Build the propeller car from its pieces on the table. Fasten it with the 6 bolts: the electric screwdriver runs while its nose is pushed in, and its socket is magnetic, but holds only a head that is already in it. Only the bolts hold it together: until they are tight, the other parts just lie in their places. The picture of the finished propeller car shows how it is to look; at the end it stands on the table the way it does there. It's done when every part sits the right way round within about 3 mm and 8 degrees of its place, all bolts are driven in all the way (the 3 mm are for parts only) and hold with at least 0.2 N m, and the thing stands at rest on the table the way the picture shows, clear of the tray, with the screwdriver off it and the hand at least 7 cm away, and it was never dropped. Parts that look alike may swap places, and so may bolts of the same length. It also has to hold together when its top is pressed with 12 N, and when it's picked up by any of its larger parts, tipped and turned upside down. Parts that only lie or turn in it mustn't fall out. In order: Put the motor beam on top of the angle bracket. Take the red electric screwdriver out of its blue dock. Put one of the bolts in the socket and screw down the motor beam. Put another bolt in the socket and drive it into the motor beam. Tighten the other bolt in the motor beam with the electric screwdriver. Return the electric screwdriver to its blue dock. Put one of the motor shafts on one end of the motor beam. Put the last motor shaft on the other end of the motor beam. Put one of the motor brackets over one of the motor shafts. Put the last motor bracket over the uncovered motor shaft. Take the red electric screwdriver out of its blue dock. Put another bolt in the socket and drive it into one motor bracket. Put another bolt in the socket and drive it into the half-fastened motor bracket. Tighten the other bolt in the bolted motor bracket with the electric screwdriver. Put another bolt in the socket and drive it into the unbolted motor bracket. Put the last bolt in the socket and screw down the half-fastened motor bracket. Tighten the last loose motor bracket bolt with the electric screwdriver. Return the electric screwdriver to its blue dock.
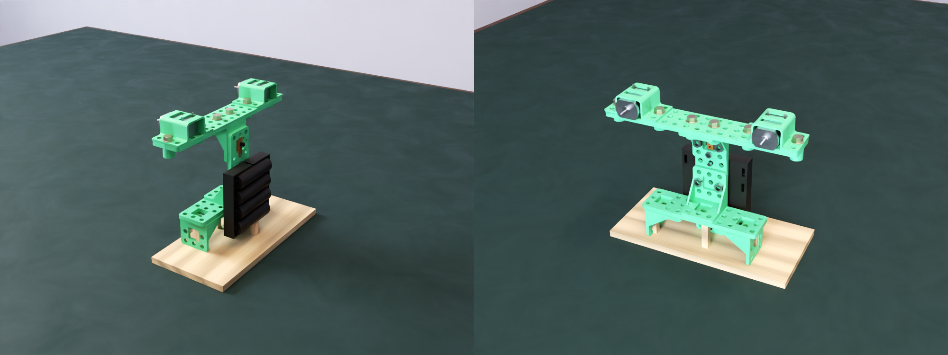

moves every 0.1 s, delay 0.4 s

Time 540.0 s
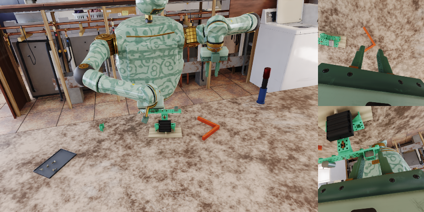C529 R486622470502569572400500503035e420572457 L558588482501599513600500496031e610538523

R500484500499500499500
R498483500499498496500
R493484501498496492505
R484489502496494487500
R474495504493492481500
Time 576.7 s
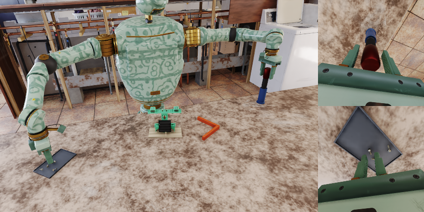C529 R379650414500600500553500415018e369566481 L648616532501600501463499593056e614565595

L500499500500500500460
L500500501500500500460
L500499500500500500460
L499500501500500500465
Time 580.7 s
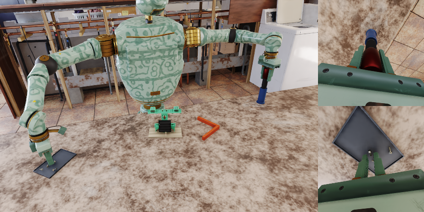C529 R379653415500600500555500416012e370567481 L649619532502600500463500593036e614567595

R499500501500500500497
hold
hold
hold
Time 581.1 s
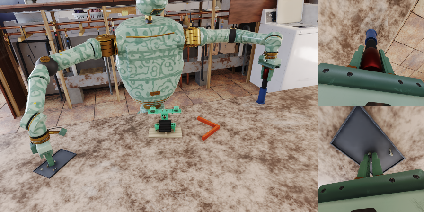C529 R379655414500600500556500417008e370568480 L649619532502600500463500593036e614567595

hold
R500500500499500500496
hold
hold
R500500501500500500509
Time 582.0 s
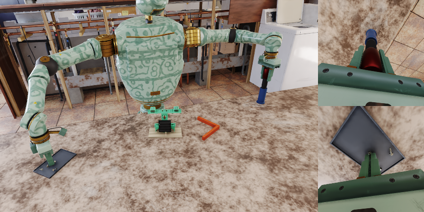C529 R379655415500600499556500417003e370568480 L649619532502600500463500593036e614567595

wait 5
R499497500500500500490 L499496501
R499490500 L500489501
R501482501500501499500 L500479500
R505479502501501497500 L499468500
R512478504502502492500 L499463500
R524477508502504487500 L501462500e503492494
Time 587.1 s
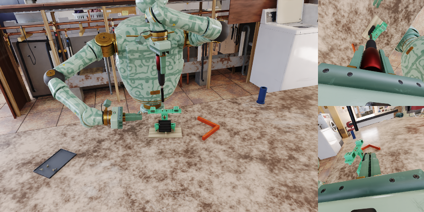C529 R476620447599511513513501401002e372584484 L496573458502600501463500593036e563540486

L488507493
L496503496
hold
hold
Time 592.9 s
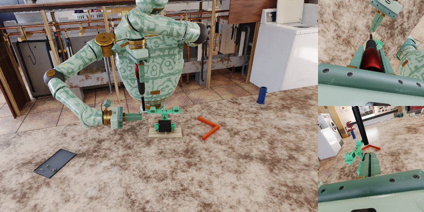C529 R476620447599511513513501401002e372584484 L477577449502600500463501593036e540540484

L500502500
L500502500
L500502500
L500502501
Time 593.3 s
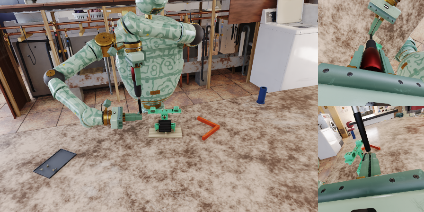C529 R476620447599511513513501401002e372584484 L474580448502600499463501593036e535541484

L501503501
L501504501
L501504501
L500505501
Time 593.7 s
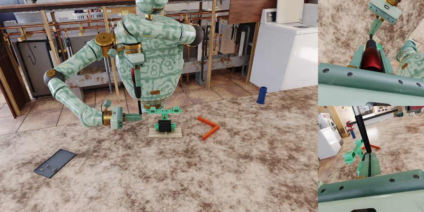C529 R476621447598511513513501401002e372584484 L474581448502600500463501593036e535542484

R500496501
L500503501
hold
R501497501500500499500
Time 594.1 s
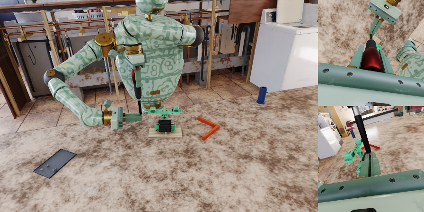C529 R476621447598512513513501401002e372584484 L474582448502600500462501593036e536543483

L500502501
L499502501
L499500501
L499497501
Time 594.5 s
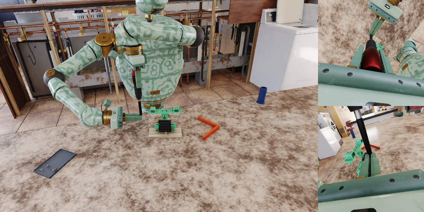C529 R476621447598512513513500401003e372584484 L474583448502600500462501593036e536543483

R500498501
L500499501
hold
hold
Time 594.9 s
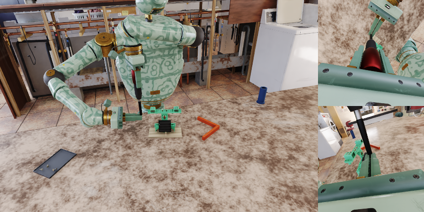C529 R476620447599511513513500401002e372584484 L474582448502600500462501593036e536543483

hold
hold
hold
hold
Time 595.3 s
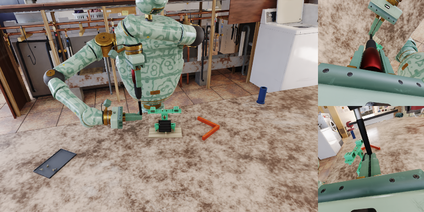C529 R476620447599511513513500401002e372584484 L474582448502600500463501593036e536543483

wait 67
R500499500500500500515
R500499500500500500510
hold
hold
R500499501
hold
R499502501 L501496501
R498509501 L504491501e503499500
R497515501 L509487504
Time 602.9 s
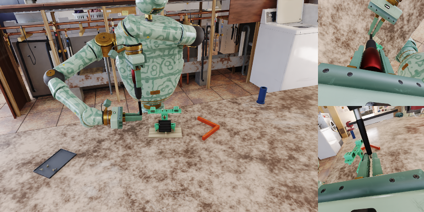C529 R476620447599511513513500401012e372584484 L474582448502600499463501593036e536543483

R496519503500498501500 L514487511
R499520508499496503500 L519489519
R508521516498494506500 L524494529
R516520523497492508500 L526499534
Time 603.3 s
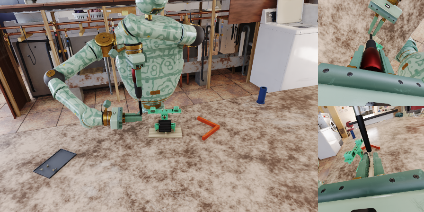C529 R476622447599511513513500401012e372585484 L475581448502600499463501593036e536543483

R521518529497490510500 L525504534
R524517531497489510494 L520508528
R524516529497490510500 L512512519501500500500
R522515524498491509500 L506515511
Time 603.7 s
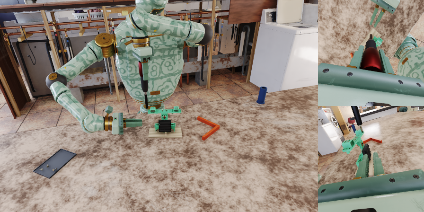C529 R476631450597515518518500402012e374588483 L483577455501600499463502593036e547542483

R518512515499494506500e517498486 L502515505
R513508508 L500512502
R506506504 L499506501
R501505502
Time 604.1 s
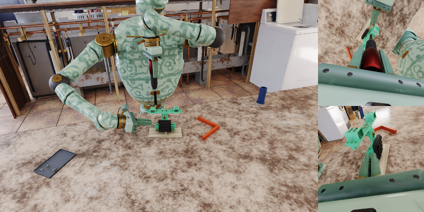C529 R486639463590530531533499406003e381588478 L491581467501600499463501593036e559546484

R500504501 L500499501
R500504500
R500505500
R500506501
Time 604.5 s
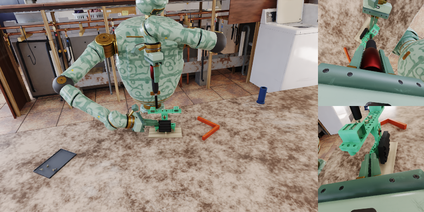C529 R492643467587535536538501407003e386589474 L491586468501600500463501593036e560551483

hold
hold
hold
hold
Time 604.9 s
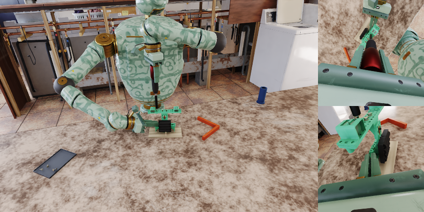C529 R492644467587534536538500407003e387590474 L491586468501600499463501593036e560551483

hold
hold
hold
hold
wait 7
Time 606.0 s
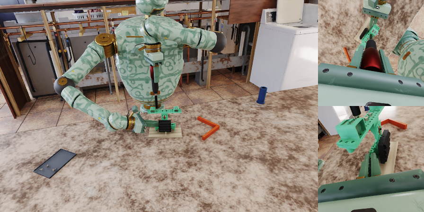C529 R493644467587533536538500407003e387591474 L491586468501600499463501593036e560551483

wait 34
L499500501
L499500502
L499501501
hold
hold
hold
L501499500
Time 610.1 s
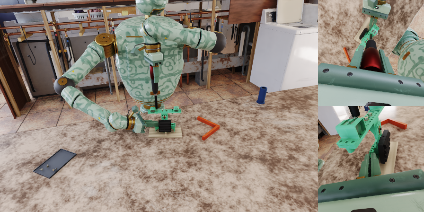C529 R493644467587533536538500407003e387591474 L491586468501600499463501593036e560551483

hold
L499500501
hold
L499499500
hold
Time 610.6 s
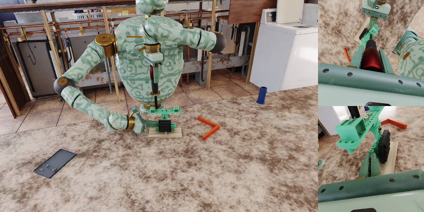C529 R493644467587533536538500407003e387591474 L491587468501600499463501593036e560551483

L500499499
L500500499
hold
hold
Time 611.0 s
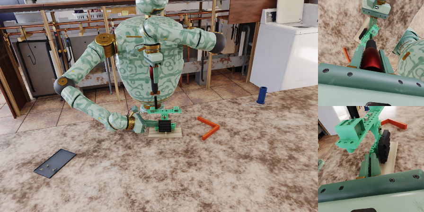C529 R493644467587533536538500407003e387591474 L491587469501600499463501593036e560551483

hold
hold
L499499500
hold
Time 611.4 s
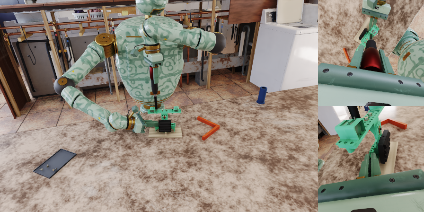C529 R493644467587533536538500407003e387591474 L491587468501600499463501593036e560551483

L500499500
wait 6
L501500500
L501501500
L501501500
L501501500
L500501500
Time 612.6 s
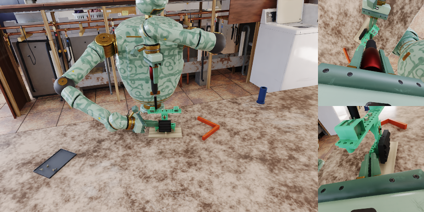C529 R493644467587533536538500407003e387591474 L491587468501600499463501593036e560551483

hold
L500500500
hold
hold
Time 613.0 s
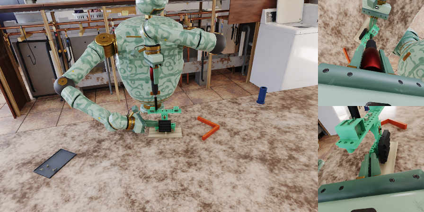C529 R493644467587533536538500407003e387591474 L491588468501600499463501593036e560552483

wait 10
L500500500
L500501500
L500502500
L500503500e500507500
L500504499
hold
L501504500
